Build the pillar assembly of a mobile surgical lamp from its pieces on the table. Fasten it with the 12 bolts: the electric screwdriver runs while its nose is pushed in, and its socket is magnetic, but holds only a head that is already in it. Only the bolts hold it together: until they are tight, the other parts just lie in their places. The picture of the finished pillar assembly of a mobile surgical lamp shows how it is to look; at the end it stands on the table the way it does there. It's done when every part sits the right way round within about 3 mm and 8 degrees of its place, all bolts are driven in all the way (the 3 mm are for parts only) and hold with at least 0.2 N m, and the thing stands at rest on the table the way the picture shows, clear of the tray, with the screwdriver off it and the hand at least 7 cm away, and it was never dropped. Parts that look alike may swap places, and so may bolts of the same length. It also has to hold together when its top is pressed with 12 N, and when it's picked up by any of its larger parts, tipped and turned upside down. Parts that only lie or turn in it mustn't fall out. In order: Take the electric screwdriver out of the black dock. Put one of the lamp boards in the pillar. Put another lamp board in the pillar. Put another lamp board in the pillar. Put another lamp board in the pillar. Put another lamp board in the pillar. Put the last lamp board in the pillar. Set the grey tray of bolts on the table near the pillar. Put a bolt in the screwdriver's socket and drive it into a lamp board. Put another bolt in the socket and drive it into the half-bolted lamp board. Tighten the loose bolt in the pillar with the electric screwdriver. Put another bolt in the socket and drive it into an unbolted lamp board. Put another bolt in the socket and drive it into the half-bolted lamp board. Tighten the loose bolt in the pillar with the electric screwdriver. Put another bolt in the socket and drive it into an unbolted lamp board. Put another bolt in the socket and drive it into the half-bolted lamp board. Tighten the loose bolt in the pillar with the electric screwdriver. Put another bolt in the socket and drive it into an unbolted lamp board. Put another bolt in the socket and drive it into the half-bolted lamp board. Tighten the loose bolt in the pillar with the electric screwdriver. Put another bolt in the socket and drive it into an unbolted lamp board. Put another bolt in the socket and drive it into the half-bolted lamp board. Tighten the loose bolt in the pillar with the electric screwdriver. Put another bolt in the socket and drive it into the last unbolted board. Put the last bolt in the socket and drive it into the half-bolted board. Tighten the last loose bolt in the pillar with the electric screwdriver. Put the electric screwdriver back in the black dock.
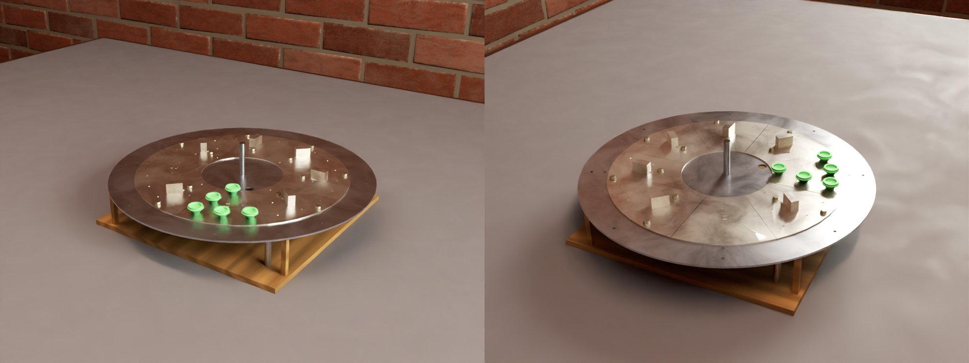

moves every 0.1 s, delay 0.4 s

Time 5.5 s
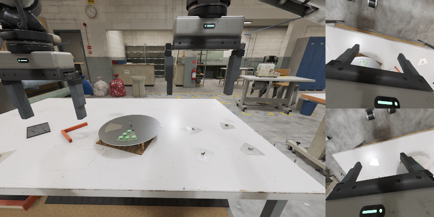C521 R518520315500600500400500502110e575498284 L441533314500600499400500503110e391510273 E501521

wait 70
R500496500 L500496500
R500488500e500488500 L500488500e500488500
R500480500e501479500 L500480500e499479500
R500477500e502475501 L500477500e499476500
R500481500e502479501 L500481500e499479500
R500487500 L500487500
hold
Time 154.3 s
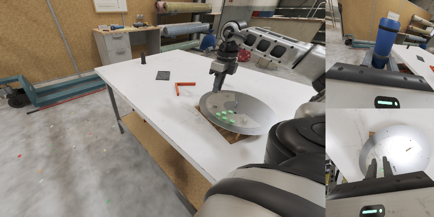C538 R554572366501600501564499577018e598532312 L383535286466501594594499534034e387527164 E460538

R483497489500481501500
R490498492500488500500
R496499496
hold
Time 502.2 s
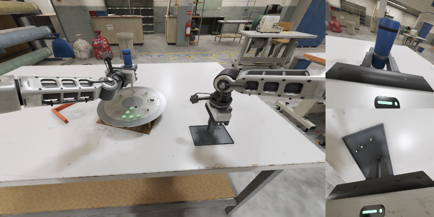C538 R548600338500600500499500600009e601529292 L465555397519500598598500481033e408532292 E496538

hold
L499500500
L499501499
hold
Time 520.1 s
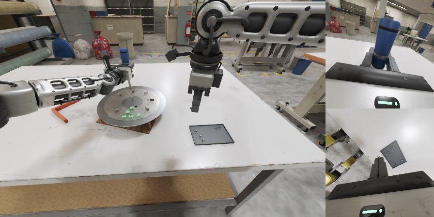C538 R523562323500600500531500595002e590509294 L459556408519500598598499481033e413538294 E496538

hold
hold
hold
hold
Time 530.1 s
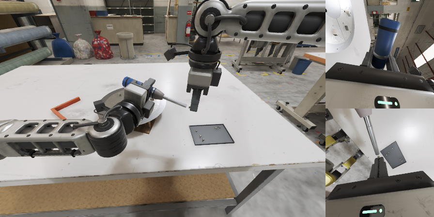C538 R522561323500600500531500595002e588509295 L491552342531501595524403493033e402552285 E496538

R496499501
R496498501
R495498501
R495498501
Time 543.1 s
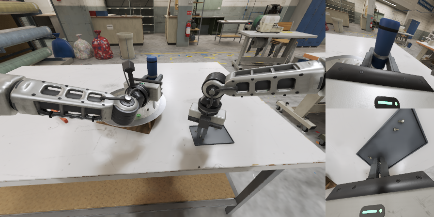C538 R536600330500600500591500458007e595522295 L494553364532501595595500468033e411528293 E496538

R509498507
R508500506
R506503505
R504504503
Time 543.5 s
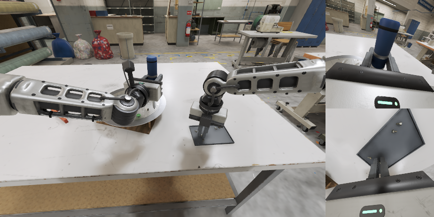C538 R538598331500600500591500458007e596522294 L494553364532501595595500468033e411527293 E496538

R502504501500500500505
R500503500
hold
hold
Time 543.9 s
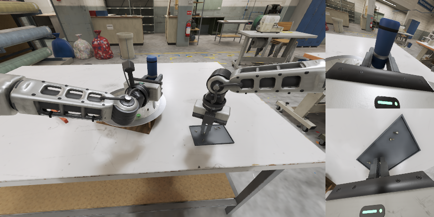C538 R541599333500600500591500458007e597522293 L494553364532501595595500468033e411527293 E496538

hold
hold
hold
hold
hold
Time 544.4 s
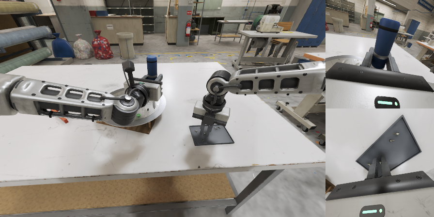C538 R541600333500600500591500458012e597523294 L494553364532501595595500468033e411527293 E496538

hold
hold
hold
hold
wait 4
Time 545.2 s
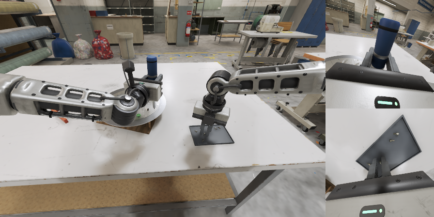C538 R541600333500600500591500458012e597523294 L494553364532501595595500468033e411527293 E496538

R500499500
R500498500
R500496500
R500494500
R500493500
R500493500
R500493499
R500494498
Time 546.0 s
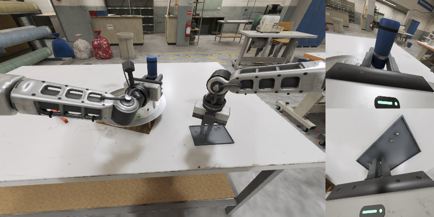C538 R541599333500600500591500458012e597522293 L494553364532501595595500468033e411527293 E496538

R499496496500500500503
R498497494
R497498493500500500495
R497498493e499495500
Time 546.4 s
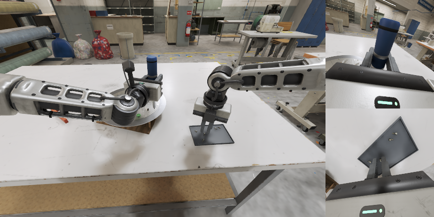C538 R541596333500600500591500458012e598521293 L494553364532501595595500468033e411527293 E496538

R497499495
hold
hold
hold
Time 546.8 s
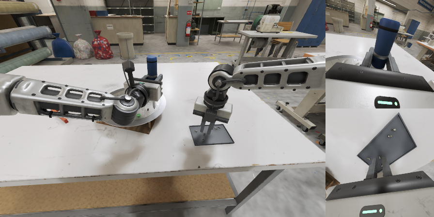C538 R540595331500600500591500458008e598520292 L494553364532501595595500468033e411527293 E496538

hold
hold
hold
hold
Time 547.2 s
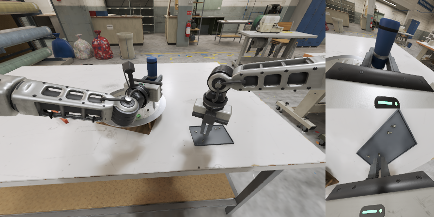C538 R539595330500600500591500458008e598520292 L494553364532501595595500468033e411528293 E496538

hold
hold
hold
hold
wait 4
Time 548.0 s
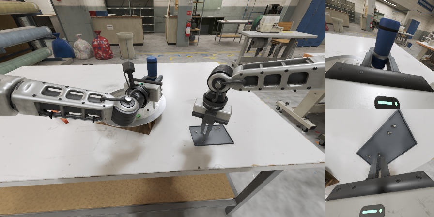C538 R539595330500600500591500458008e598520292 L494553364532501595595500468033e411528293 E496538

hold
hold
hold
hold
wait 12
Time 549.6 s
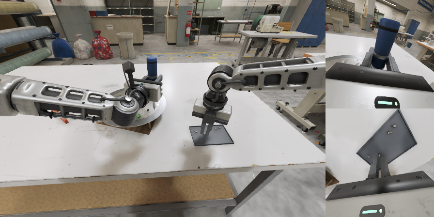C538 R539595330500600500591500458008e598520292 L494553364532501595595500468033e411528293 E496538

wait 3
R500501500
R500504500 L500500500
R500507500 L501502501
R500509500 L501503501
R500510500500501500500 L501502500
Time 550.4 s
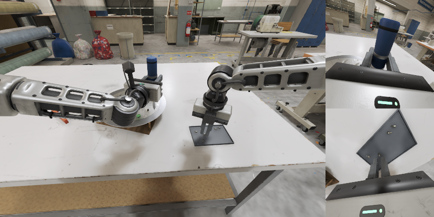C538 R539595330500600500591500458008e598520292 L494553364532501595595500468033e411528293 E496538

R501509499 L500501500
R501506499 L500501500
R500504500 L500501500
L500500499
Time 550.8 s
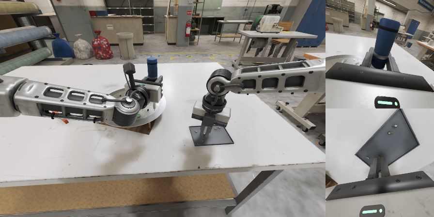C538 R539599330500600500590500457008e597522293 L494554364532501595595499468033e412529293 E496538

L500500498
L501500498
L501501500
hold
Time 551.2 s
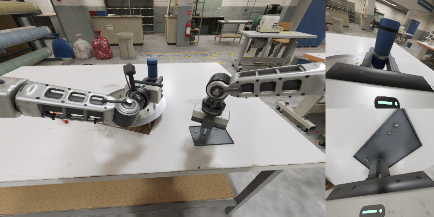C538 R539601330500600500590500457008e597523293 L494555364532501595595500468033e412529293 E496538

L501499501
L500499501
hold
L499500501
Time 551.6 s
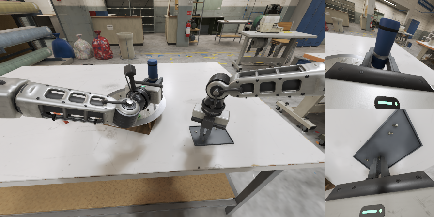C538 R539601330500600500590500457008e597523293 L494555364532501595595500468033e412529293 E496538

L499500501
L499501502
hold
L499501501
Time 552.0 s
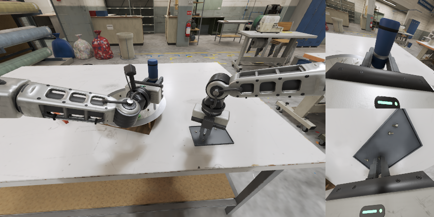C538 R539601330500600500590500457008e597523293 L494555364532501595595499468033e412529293 E496538

hold
L499501500
L499500499
L500500499
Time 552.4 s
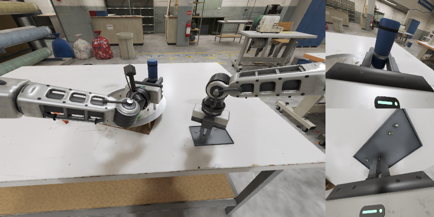C538 R539601330500600500590500457008e597523293 L494556365532501595595499468033e412530293 E496538

L501500500
hold
L501500501
hold
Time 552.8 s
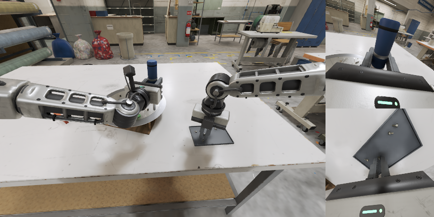C538 R539601330500600500590500457008e597523293 L493556365532501595595499468033e411530293 E496538

L500500501501500500500
hold
L500500500
hold
hold
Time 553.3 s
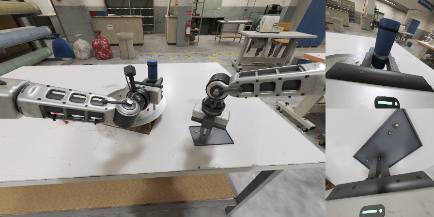C538 R539601330500600500590500457008e597523294 L494556365532501595595500468033e412530294 E496538

hold
hold
hold
hold
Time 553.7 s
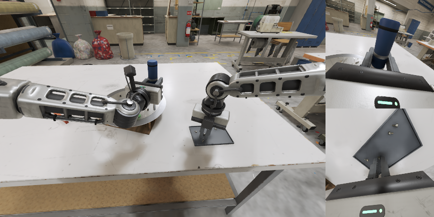C538 R539601330500600500590500457008e597523294 L494556365532501595595500468033e412530294 E496538

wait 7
L500501501
L500502501
R500501499 L499504501
L499505501
L499505500
R499501500500500500492 L500505500
hold
hold
hold
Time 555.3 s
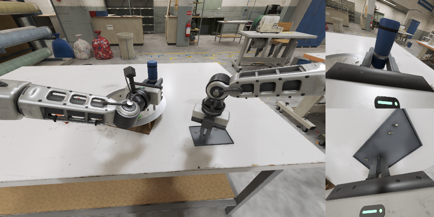C538 R539601330500600500590500457008e597523294 L494557365532501595595499468033e412531294 E496538

hold
hold
hold
hold
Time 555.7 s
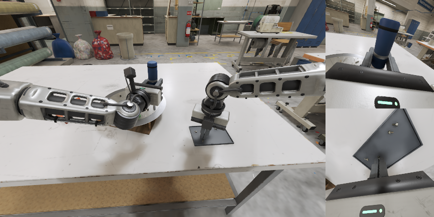C538 R539601330500600500590500457002e597523294 L494557365532500595595500468033e412531294 E496538

R500499500
R500497500500498500500
R500492500500495500500 L500504500
R499485500500488500500
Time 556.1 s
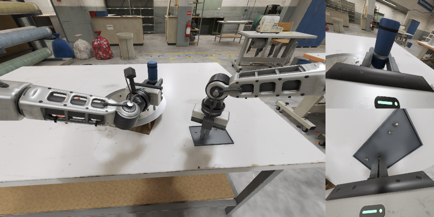C538 R539601330500600500590500457002e597523294 L494557365532500595595500468033e412531294 E496538

R498479500500479500500
R496473500500470500500 L500503501
R494470498500464499500 L500502501
R490469496500460500500 L500500501
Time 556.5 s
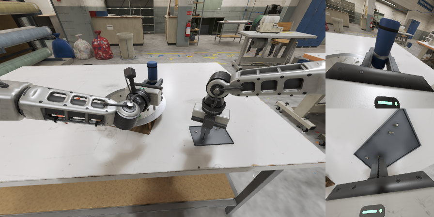C538 R539597330500600500594500465002e598521293 L494557364532500595595500468033e412531294 E496538

R486470494500459500500e494487500 L500499500
R484470493500458500500 L500499500e501496500
R483470492500458500500
R483470493500458500500 L500500501
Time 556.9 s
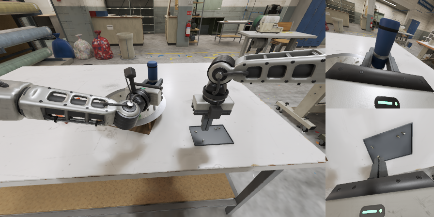C538 R536585329500600501599500515002e597518292 L494557365532501595595500468033e412531294 E496538

R483472494500460500500
R485475494500464500500
R489480495500471500500
R492486497500479500500
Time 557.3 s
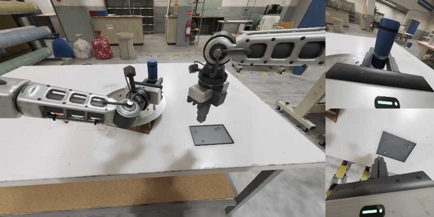C538 R529572325500600501572500569002e594512293 L494556364532501595595500468033e412529294 E496538

R495492498500487500500e496495500
R498496499
R499499500
hold
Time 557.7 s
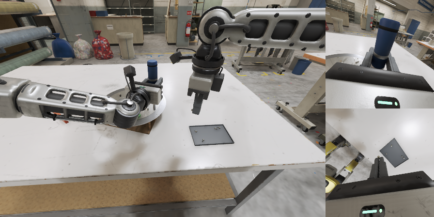C538 R524563323499600501536500593002e591510294 L494556365532501595595500468033e412529294 E496538

hold
hold
hold
hold
hold
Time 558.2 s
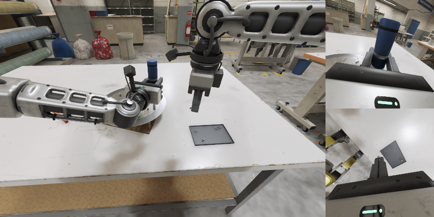C538 R524562323499600501531500595002e590509294 L494556364532501595595500468033e412529293 E496538

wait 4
L500500500
hold
L499501500500500499500
L498502501499500498500
L496502502499500496500
L494503502498500494500
L492503503498500492500
L491503503498500492500
L491503504497500492500
L491504504497500491500
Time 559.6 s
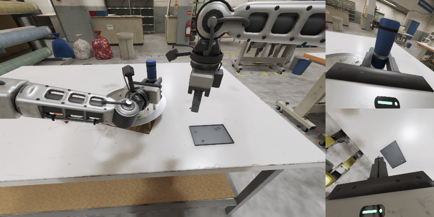C538 R524562323499600501531500595002e590509294 L492556365532501595595495468033e410530293 E496538

L491504504497500491500
L492504503498500491500
L492504503498500491500
L492504503497500492500
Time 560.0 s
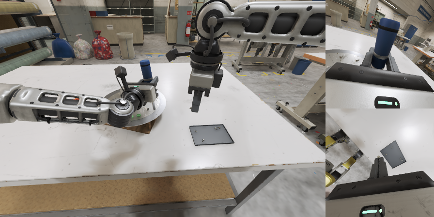C538 R524562323499600501531500595002e590509294 L489556366532501595593483469033e407533291 E496538

L493503503497500493500
L495503503498500494500
L497501501499500496500
L499498500
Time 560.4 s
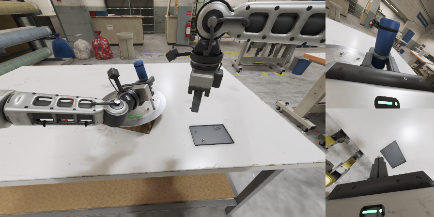C538 R524562323499600501531500595002e590509294 L485557367532500595590470470033e403536289 E496538

L500491500
L500484501500500499500
L500478499499500497500e498486499
Re500500500 L500477495498500495500
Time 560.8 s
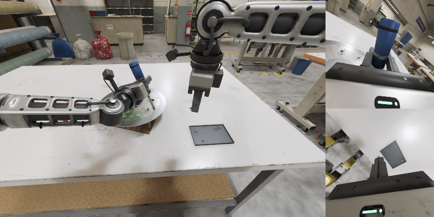C538 R524562323499600501531500595002e590509294 L483558368532501595588463471033e402537288 E496538

L500480489497500489500e495493496
L500488484495499483500
L500493480493499477500
L500502476491500473500
